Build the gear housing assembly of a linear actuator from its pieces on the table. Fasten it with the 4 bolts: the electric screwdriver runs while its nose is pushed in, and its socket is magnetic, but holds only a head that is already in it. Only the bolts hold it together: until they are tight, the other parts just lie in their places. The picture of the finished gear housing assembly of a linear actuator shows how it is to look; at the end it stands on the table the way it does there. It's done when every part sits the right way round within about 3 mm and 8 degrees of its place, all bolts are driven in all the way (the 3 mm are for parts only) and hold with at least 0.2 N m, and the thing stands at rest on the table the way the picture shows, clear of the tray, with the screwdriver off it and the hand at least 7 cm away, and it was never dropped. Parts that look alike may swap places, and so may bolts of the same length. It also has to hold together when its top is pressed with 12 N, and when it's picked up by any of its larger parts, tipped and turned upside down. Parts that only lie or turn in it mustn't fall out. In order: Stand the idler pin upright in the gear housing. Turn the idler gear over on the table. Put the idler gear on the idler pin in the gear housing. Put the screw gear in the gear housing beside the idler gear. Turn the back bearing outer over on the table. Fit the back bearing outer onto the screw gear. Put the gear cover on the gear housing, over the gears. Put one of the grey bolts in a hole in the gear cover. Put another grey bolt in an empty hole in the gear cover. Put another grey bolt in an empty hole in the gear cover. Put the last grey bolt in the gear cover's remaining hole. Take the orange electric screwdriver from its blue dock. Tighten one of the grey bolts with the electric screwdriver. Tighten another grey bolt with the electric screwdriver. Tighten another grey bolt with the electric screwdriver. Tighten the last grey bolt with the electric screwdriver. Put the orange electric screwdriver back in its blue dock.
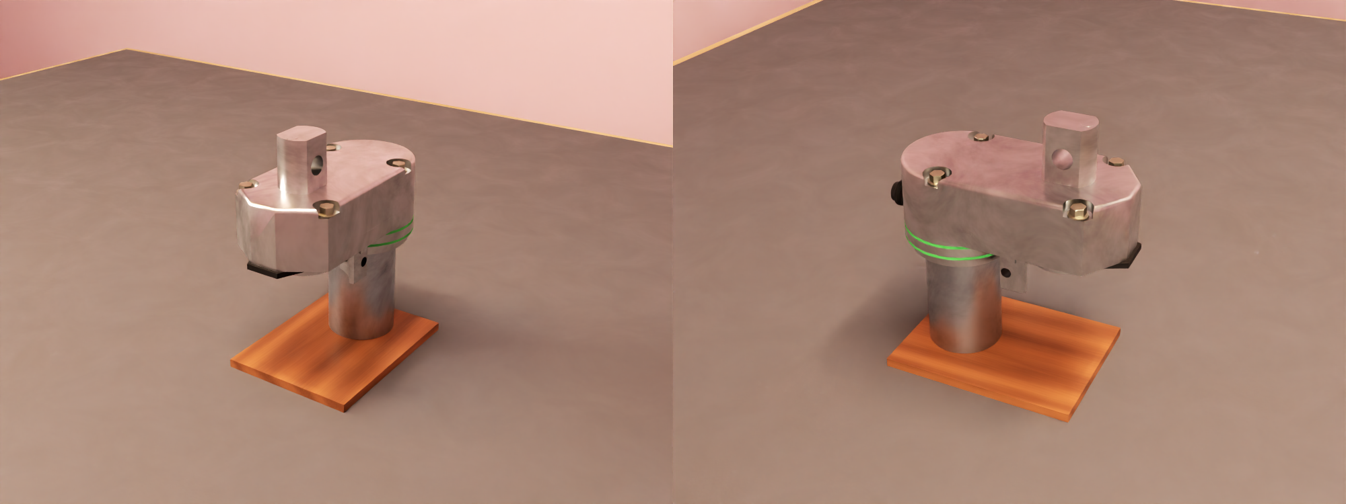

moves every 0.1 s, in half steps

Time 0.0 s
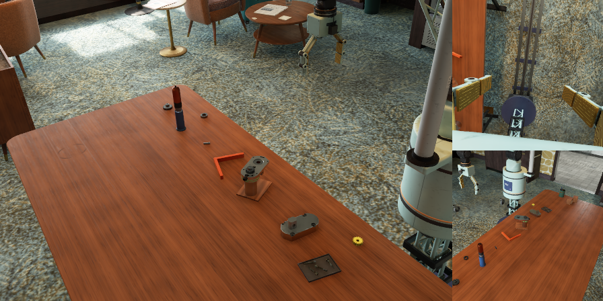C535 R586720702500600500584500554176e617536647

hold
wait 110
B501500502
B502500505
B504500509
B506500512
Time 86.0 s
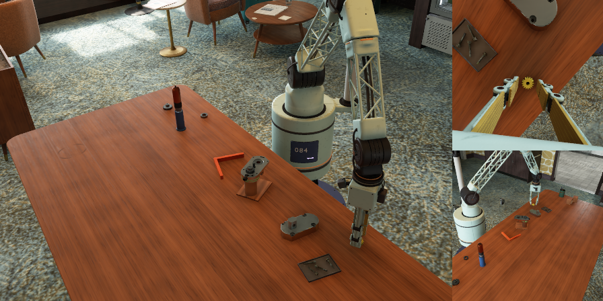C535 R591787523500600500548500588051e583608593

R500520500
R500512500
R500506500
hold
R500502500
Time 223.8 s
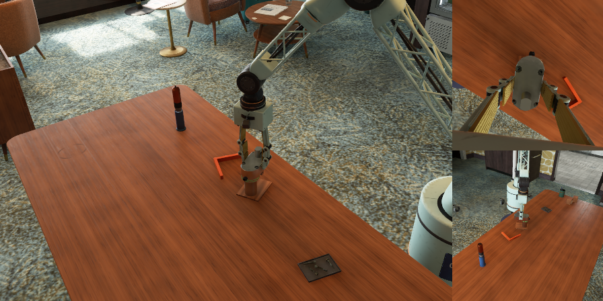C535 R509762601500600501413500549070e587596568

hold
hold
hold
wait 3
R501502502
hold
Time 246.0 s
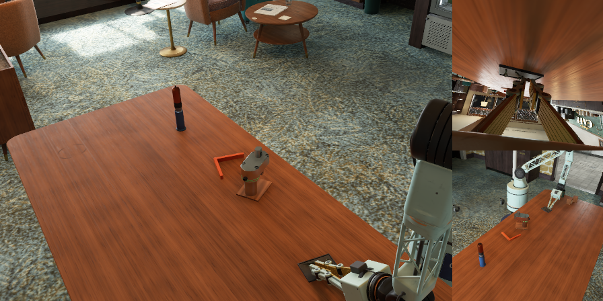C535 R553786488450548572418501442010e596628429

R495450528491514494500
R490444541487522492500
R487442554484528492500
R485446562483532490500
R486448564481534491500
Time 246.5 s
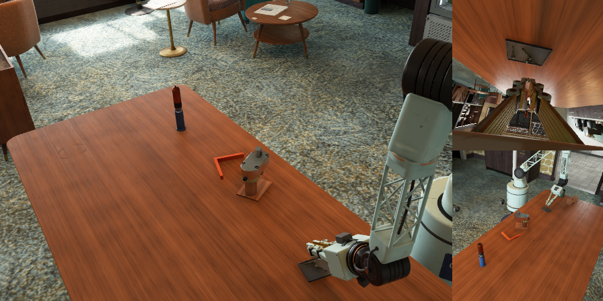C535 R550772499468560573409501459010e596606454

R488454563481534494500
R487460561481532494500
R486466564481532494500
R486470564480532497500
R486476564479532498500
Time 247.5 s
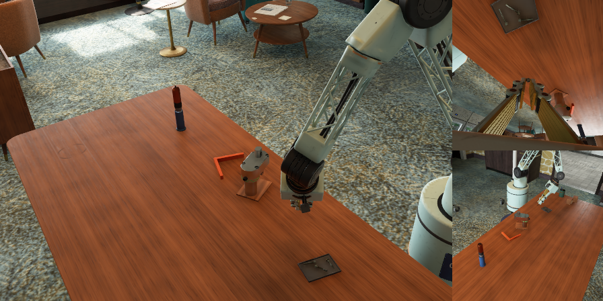C535 R543756531510586550401502517010e598586506

R488480563480532507500
R485478562480532507500
R487478561481532508500
R487480561481532508500
R487480561483532510500
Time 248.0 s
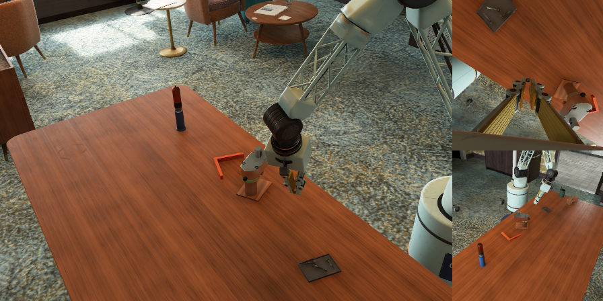C535 R540751547516594529411502545010e602581526

R485480562482532513500
R484480560483532514500
R485478562483532514500
R487480561485532513500
R487480561486532515500
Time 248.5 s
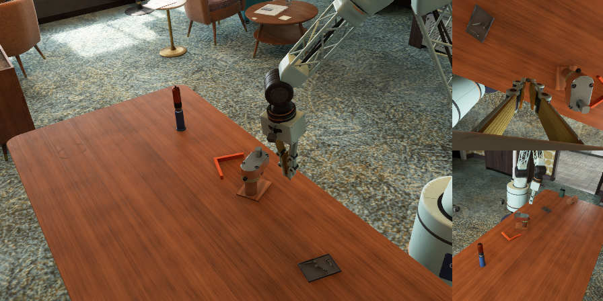C535 R536746564511599509428502569010e609579542

R485482562487532516500
R486480564488532518500
R485482562488532518500
R485482562490532520500
R484486563491532521500
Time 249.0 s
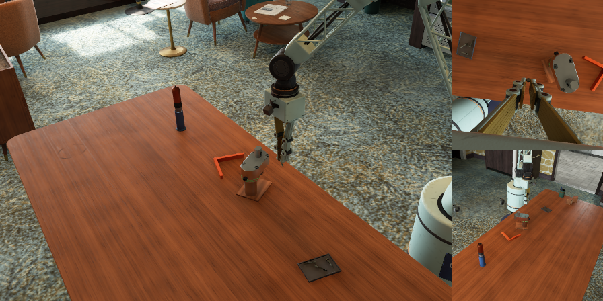C535 R533741580497600495450503587010e616576553

R485488562491532521500
R485496562493534522500
R485500562495534521500
R485506562496534522500
R487510561496532522500
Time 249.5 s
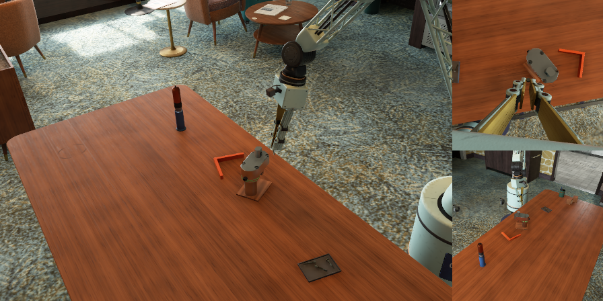C535 R529740596477597491478503597010e622576562

R488514555498530521500
R490514549501526519500
R491512536502520513500
R495508523501514509500
R498506511
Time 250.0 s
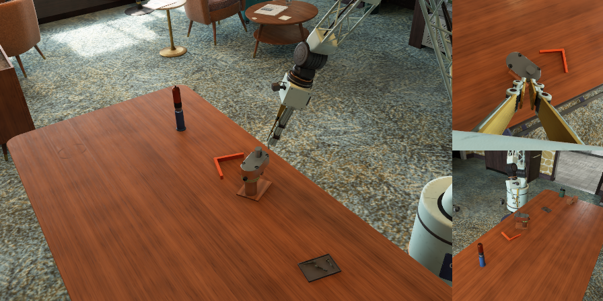C535 R527743607462592496498503600010e623577567

R500502503501502502500
hold
hold
hold
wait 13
R500502500
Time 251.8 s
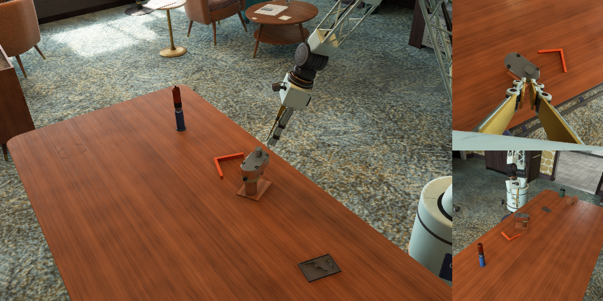C535 R527743608461592497499503600010e623577567

R500504500
R498508501
R498510501497502500500
R499512498
R499510498
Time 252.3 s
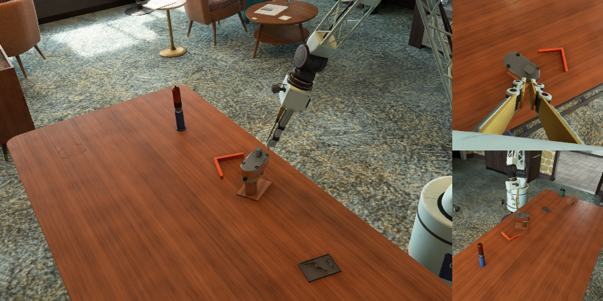C535 R526746608462592496500504600010e622578568

R499510498
R500512500
R500512500
R500510500
R500510500
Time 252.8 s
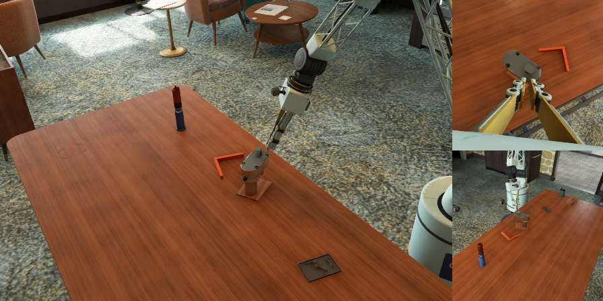C535 R526748608461592496500504600010e620579569

R500512500
R500512500
R500510500
R500508500
R500508500
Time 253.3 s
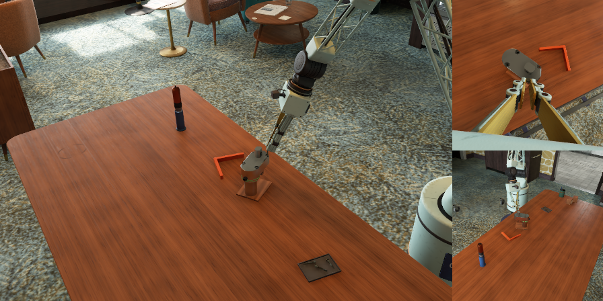C535 R526751608461592496500504600010e618580571

hold
R499504498
hold
R500504500
hold
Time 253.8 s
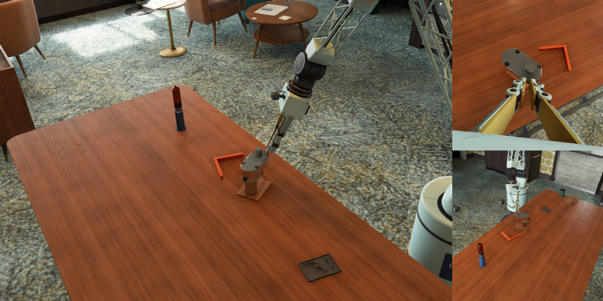C535 R526752607462592496500504600010e617580571

R500502500
R500502500
hold
R500504500
R500506500
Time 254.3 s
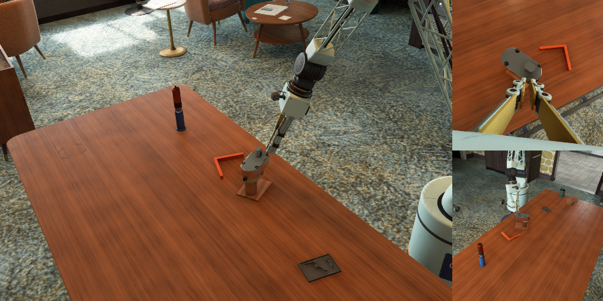C535 R526753608462592496500504600010e617580571

R500508500
R500508500
R500510500
R500512500
R500512500
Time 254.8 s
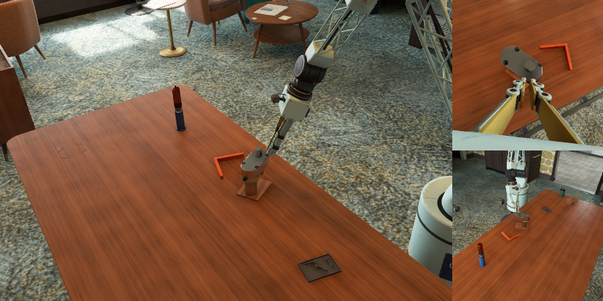C535 R526755608462592496500504600010e615581572

R500510500
R500510500
R500506500
R500504500
hold
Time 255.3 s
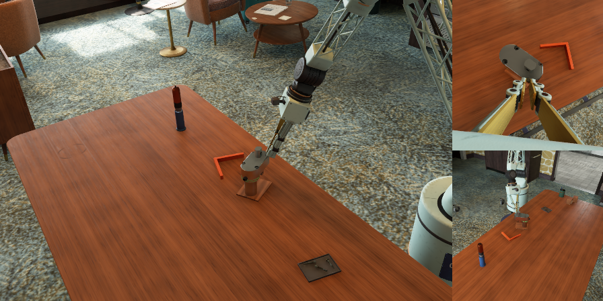C535 R526757608462592496500504600010e614582573

hold
R500500500
hold
hold
R500500500500500500514
R500500500500500500511
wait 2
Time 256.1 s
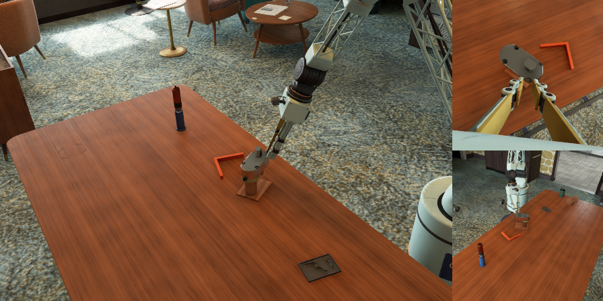C535 R526757608462592496500504600025e614582573

hold
hold
hold
hold
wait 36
R500496500
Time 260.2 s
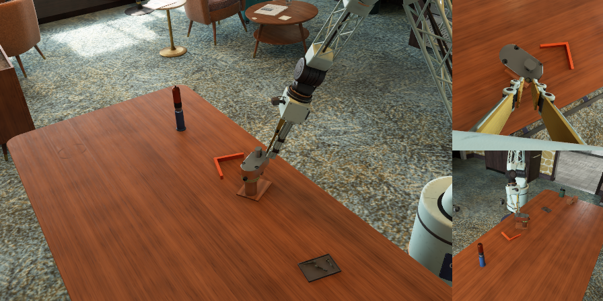C535 R526757608462592496500504600022e614582573

R500488500
R500476500
R501464502500500500504
R502452496
R505444489501498494500
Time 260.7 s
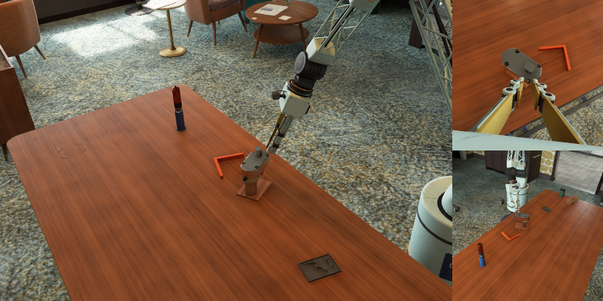C535 R526750608461592496500504600026e619579570

R507446473502498489500
R513456459502500482500
R517468444503500476505
R523482432504498468500
R526494420504498465506
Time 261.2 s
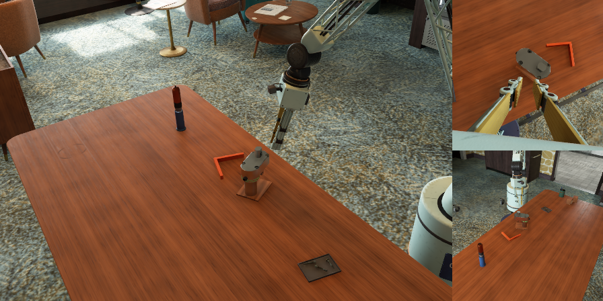C535 R530739596477597498499502600031e624574558

R531500412505500462500
R534500407505500459505
R534502407504502458500
R534504410504504458505
R533504415501508460500
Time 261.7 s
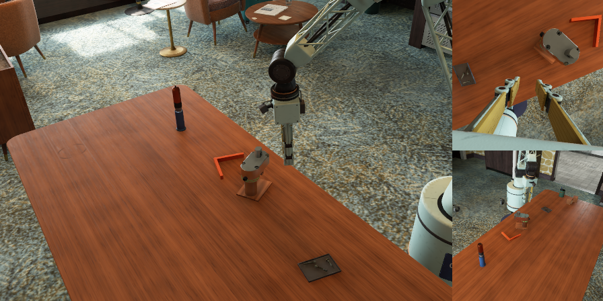C535 R538739573509600504500496600046e615576547

R531502419500512463503
R527502427498518467500
R524504431497524468500
R522504438495530469500
R521504440495532472503
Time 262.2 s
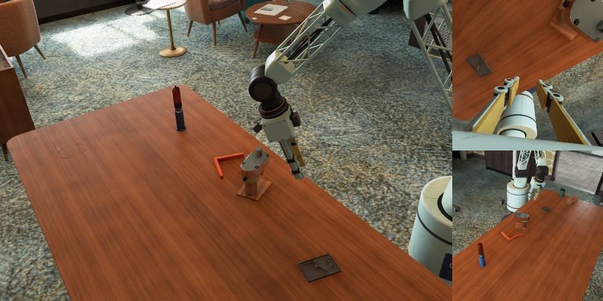C535 R544739555536593501517492598049e602582541

R521502443494532475500
R519502447493534476500
R517502448490534475500
R519502447490534475500
R518502446489534478500
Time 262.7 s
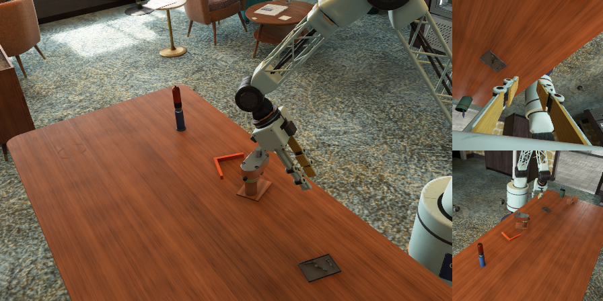C535 R549739541552584485542490590052e592588541

R518504446488534479500
R519508447487534478500
R516518447485536479500
R518528446483536480500
R518540446484536482500
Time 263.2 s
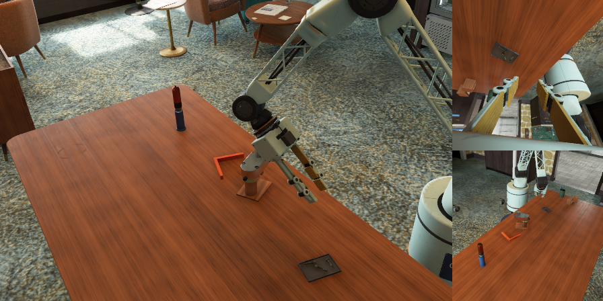C535 R554742527558573462565488575052e583594545

R516554447484536482500
R516568450483534483500
R514584451482534486500
R514592454484534487500
R513596456485532489500
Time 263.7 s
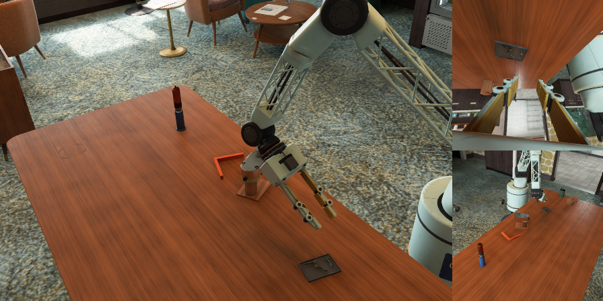C535 R558760514554557438581485556052e568609554

R513596459485530493500
R510588466489526495500
R510574476492522496500
R506552481494516499500
R503532488497510500500
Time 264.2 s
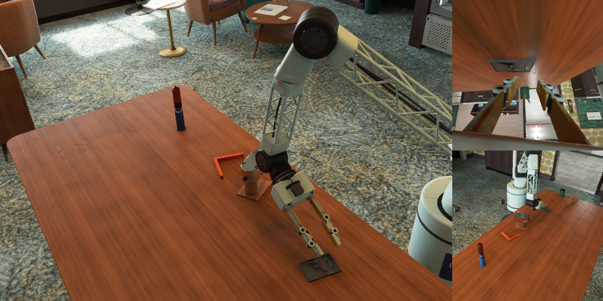C535 R561781506544547423589484542052e553628563

R501514494
hold
R500500500501502502500
hold
hold
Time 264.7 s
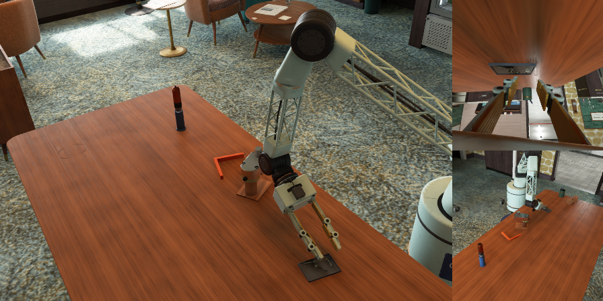C535 R561782505542546422591484539052e553629564

hold
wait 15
R500502500500500500467
R500504500
R500506500
R502510499
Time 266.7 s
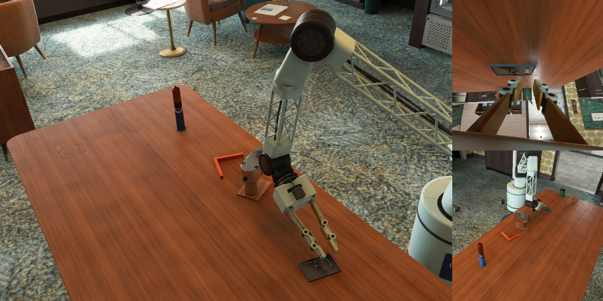C535 R561783505542547422591484539025e552629564

R500512497
R499512498
R498512501
R500512500
R500512500
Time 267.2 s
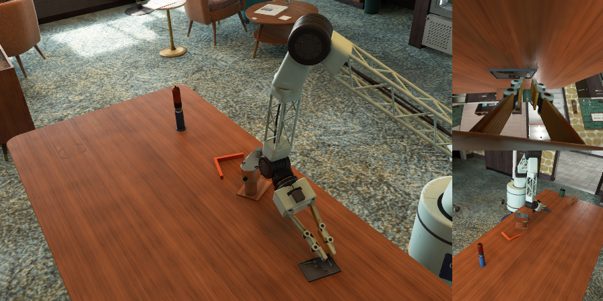C535 R561786505542546422591484539019e550632564

R500512500
R500512500
R500510500
R500508500
R498506501
